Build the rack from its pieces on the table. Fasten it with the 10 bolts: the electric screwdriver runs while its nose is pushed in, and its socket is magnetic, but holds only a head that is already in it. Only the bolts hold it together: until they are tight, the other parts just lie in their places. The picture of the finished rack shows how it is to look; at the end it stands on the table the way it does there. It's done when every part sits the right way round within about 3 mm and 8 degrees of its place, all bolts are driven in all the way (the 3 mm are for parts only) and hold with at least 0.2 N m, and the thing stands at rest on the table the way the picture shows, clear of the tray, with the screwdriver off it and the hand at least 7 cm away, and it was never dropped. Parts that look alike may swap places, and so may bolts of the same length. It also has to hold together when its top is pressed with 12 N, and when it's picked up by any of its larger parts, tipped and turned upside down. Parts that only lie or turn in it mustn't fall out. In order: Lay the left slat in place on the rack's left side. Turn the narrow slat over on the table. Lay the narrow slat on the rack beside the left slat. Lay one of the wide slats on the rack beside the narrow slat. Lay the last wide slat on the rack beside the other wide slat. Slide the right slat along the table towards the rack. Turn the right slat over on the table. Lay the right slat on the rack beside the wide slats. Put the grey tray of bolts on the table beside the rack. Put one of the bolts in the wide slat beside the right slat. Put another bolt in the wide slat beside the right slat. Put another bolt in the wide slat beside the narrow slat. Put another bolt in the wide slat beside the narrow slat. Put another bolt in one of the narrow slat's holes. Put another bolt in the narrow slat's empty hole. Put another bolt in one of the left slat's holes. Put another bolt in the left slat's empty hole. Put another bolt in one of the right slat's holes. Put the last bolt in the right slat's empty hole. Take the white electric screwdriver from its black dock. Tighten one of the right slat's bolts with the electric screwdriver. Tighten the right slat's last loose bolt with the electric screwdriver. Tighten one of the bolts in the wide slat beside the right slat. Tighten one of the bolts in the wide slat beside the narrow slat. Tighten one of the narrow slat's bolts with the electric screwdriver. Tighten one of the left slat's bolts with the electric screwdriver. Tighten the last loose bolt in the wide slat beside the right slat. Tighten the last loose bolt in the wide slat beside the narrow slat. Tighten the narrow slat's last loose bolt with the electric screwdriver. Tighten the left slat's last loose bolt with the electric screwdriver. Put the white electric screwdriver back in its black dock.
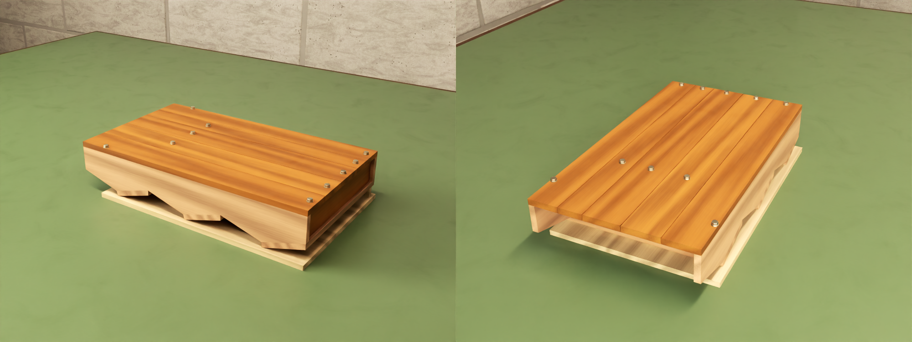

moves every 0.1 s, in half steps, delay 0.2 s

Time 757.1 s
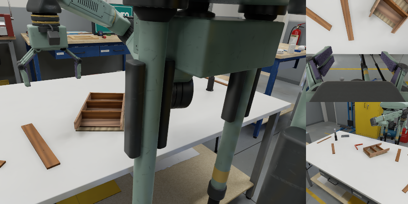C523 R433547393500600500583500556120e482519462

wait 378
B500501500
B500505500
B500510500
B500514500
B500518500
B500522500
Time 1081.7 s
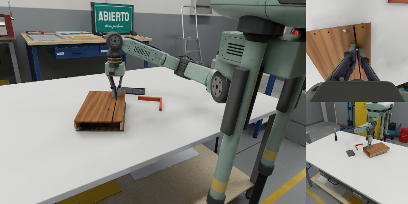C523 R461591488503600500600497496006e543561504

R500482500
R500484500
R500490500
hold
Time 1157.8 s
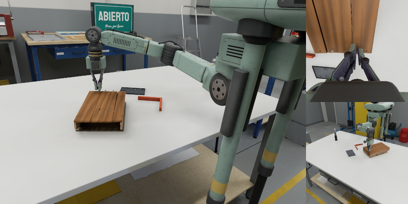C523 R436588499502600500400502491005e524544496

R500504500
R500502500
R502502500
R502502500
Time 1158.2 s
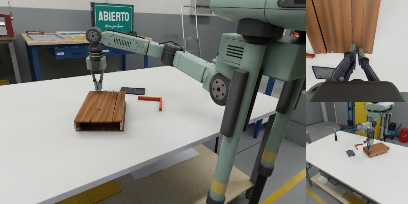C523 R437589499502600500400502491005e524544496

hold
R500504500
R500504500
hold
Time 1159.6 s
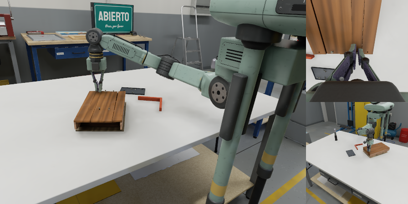C523 R437590499502600500400502491005e521559494

hold
hold
hold
hold
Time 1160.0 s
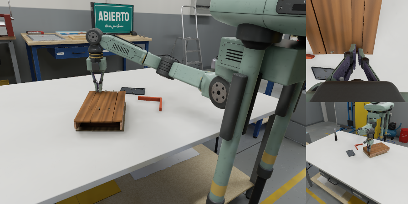C523 R437590499502600500400502491005e521559494

hold
hold
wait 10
R500500500500500500505
hold
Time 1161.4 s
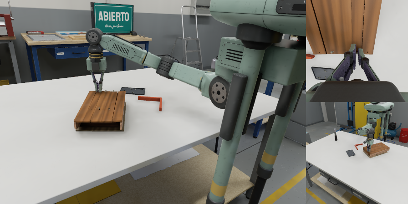C523 R437590499502600500400502491005e521559494

hold
hold
R500496500
R500484500e504476502
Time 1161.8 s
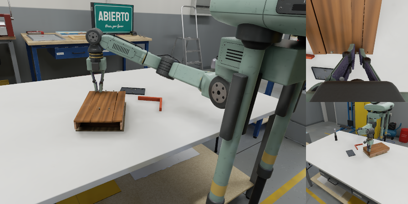C523 R437590499502600500400502491011e521559494

R509476511500496500500e515460509
R529482531500486502500e540456522
R548500552500478502500e560462531
R556512567500474502500e571462532
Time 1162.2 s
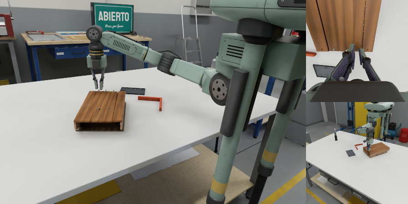C523 R439586502502600500401502487011e524553496

R562520576500472500500e570476528
R566522576498470500500
R566522576498470502500
R564520576500470502500
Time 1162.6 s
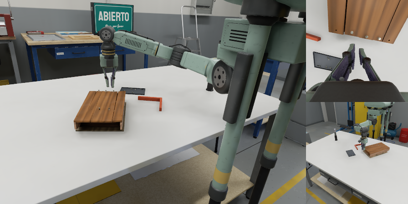C523 R452589517501600500406501467011e538548503

R564518576500470500500
R566522576500472500500
R562528572500474500500
R553538563500474500500
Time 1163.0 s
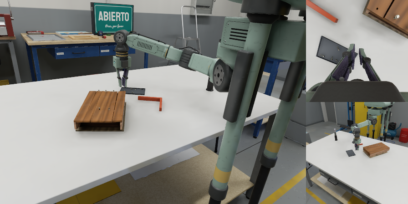C523 R466594533500600499415500448011e550551506

R538542547500478500500
R522540528e519518508
R507528511
R502514502502500500500
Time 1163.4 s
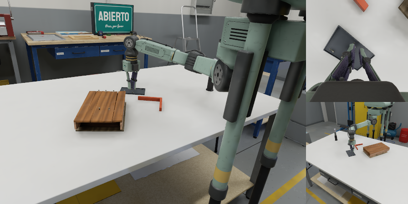C523 R474602543500600499423499436011e555555506

hold
hold
hold
hold
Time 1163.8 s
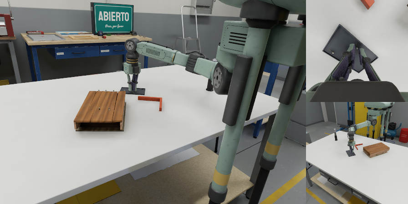C523 R474604543500600500423500436011e556556506

R500500500
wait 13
R500506500500498500500
R500512500500494500500
R500516500
R500514500
R500508500
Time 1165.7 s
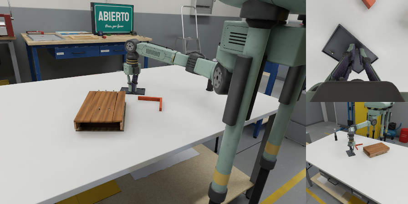C523 R474606543500600500425500434011e556557506

R500502500500500500489
hold
hold
hold
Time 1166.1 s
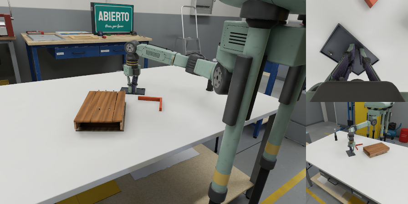C523 R474607543500600500425500434008e556557506

hold
hold
hold
hold
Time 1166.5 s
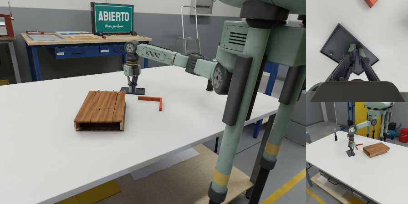C523 R474607543500600500425500434006e556557506

hold
hold
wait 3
Re479570484
hold
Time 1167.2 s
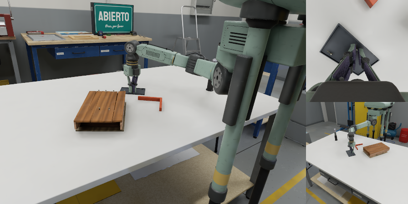C523 R474607543500600500425500434006e556557506

hold
hold
hold
hold
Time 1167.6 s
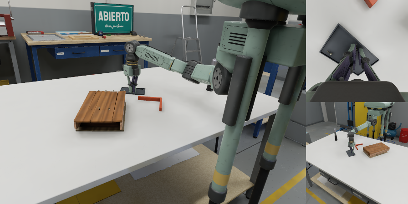C523 R474607543500600500425500434006e553566504

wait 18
R500496500
R500484498e504478504
R497468488500504500500e509460509
R493458469500514500500e513450511
R487460447500524500500e511452509
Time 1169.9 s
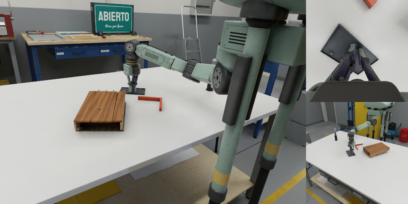C523 R474603542500600500424500435006e554561505

R478462428500532498500e505452506
R475462418498534498500e497452506
R474464411498536498500e496446504
R476458410498538500500e490450499
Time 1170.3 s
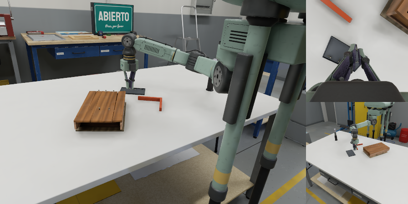C523 R470596528501600501412501452006e556552507

R477456414500536500500e486454497
R478460412498536500500e482452496
R476462410498536498500
R479474414500536498500e474474494
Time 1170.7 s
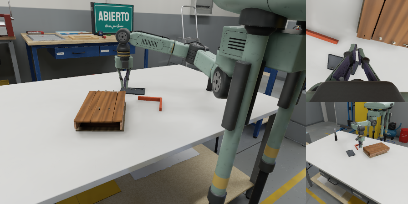C523 R465587510501600501403501477006e554541506

R484494426500534498500
R489508445498528500500
R491522469498516500500
R493530485
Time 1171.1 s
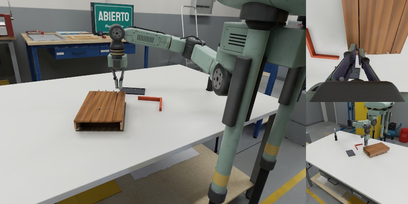C523 R462585494502600501400502502006e549538505

R496528496
R500518500
R500508500
hold
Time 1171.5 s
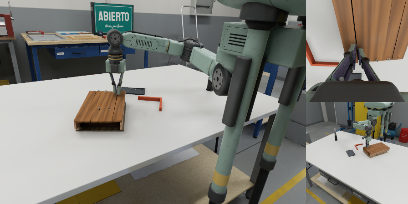C523 R461590493503600500400503503006e548541505

R500500500
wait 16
R500502500
hold
R500504500
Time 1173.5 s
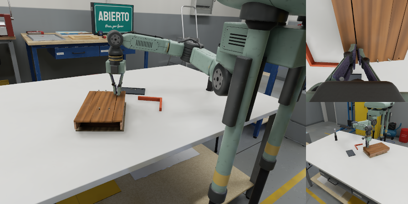C523 R461590493503600500400503503006e548541505

R500502500500500500514
R500500500500500500505
hold
R500500496
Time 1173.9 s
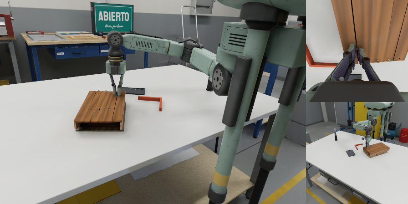C523 R461591493503600500400503503012e548542505

R501500492
R501500492
hold
hold
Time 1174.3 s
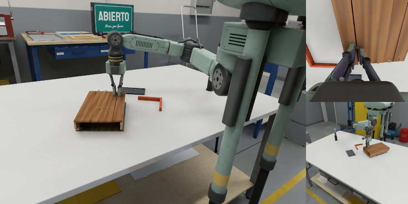C523 R461591492503600500400503503011e548542505

hold
hold
Re488566497
hold
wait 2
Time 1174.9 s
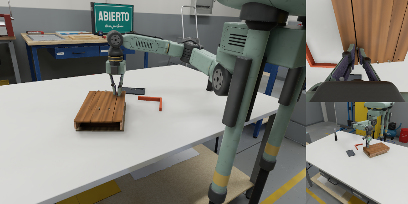C523 R461591491502600500400502503011e547551505

hold
hold
hold
hold
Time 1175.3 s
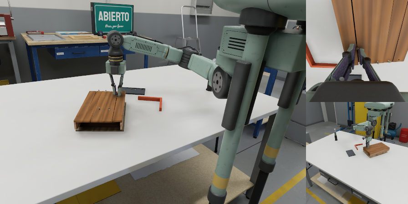C523 R461591491503600500400503503011e546550505

hold
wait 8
R500502500
R500504500
R500506500
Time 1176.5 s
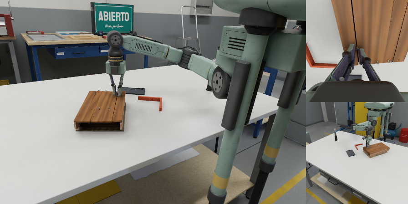C523 R461591491503600500400503503011e546550505

R500504500
R500504500
hold
hold
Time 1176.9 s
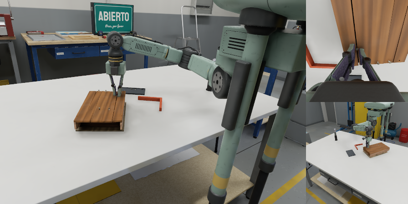C523 R461591491503600501400503503011e546550505

hold
Re494534497
hold
hold
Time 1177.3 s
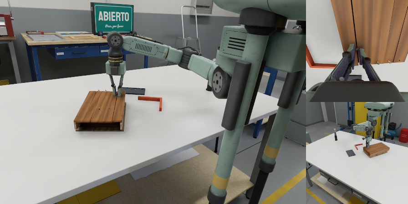C523 R461591491503600501400503503011e546552505

hold
hold
hold
hold
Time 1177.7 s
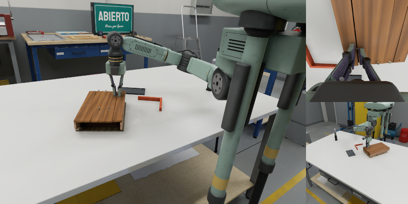C523 R461591491503600501400503503011e545554505

hold
hold
hold
hold
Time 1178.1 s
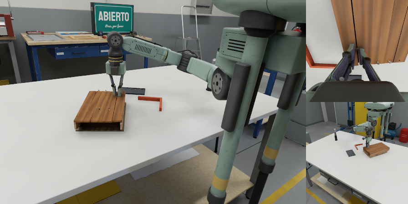C523 R461591491503600501400503503011e545554505

hold
hold
hold
R500504500500500500496
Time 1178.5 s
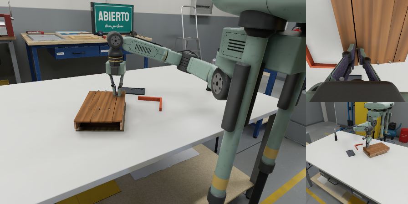C523 R461591491503600501400503503011e545554505

hold
hold
hold
hold
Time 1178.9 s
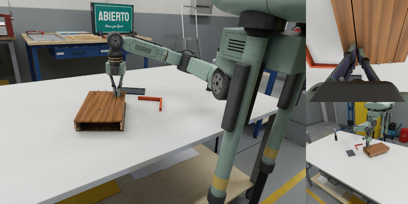C523 R461591491503600501400503503006e545554505

hold
R500502500
R500500500
R500496500
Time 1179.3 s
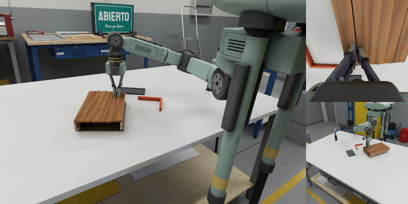C523 R461591491503600501400503503006e545554505

R500490500
R500486500
R500484500
R500484500
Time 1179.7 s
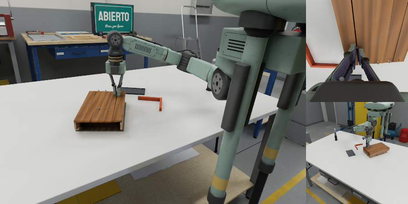C523 R461590491503600501400503503006e545554505

R500488500
hold
hold
hold
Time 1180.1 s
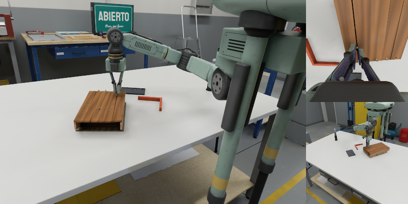C523 R461587491503600501400503503006e545552505

Re477570488
hold
hold
hold
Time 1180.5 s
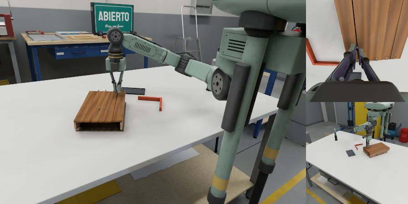C523 R461588491502600500400502503006e542561503

hold
hold
hold
hold
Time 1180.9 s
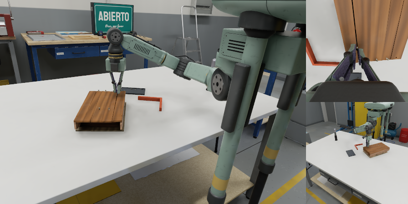C523 R461587491503600501400503503006e542561503

hold
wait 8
R498492496e500486502
R495482488e500464504
R485476467e494448501
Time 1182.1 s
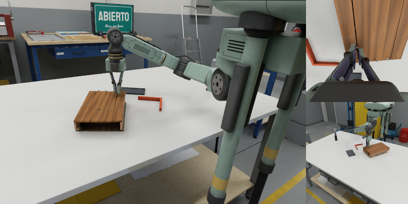C523 R461587491503600501400503503006e542560503

R473478445500500502500e482436496
R464488427e475430492
R463498416498500502500e469424487
R460502410e464430481
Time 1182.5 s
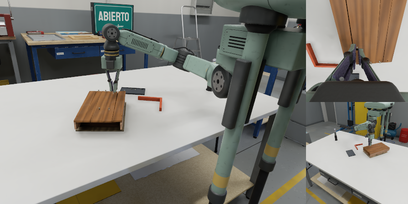C523 R456583481502600501400502503006e538547503

R458502410
R455496412500500504500e444480469
R459498416
R466506429
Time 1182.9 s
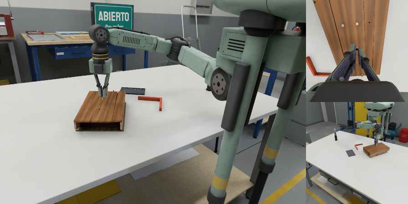C523 R447583462501600500400501503006e528538498

R473510445498500502500
R485516469
R493518489
R498514498
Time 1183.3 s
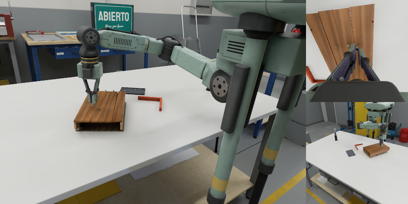C523 R442585450500600500400500503006e520538493

hold
hold
hold
hold
hold
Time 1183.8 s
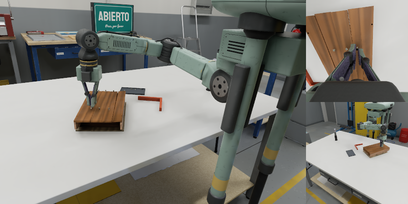C523 R441587450500600500400500503006e520540493

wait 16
R500500502
R498502504500500498500
hold
hold
hold
R500502500
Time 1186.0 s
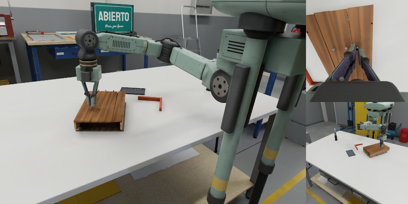C523 R441587451501600500400501503006e520540493

R500504500
R500504500
R500504500
R500504500
R500504500
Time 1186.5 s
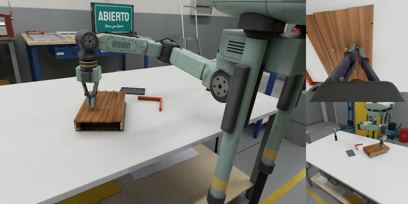C523 R441587451501600500400501503006e520540493

hold
R500502500
R500504500
hold
